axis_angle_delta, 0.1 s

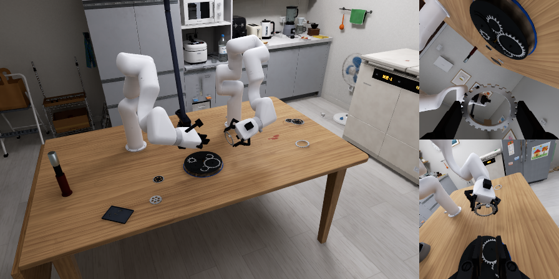R 498 -50 225, -24 88 -42, 94 10 -31, 22. L 439 126 160, 13 -97 -21, 74 23 -63, 82. Camera 1560 -420 902, -80 30 -52, 37 93 -3

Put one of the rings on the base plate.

right position: 0.0 0.0 0.0
left position: 0.1 -2.2 0.9; rotation: -0.59 0.79 0.16 15.3; gripper: 7.5
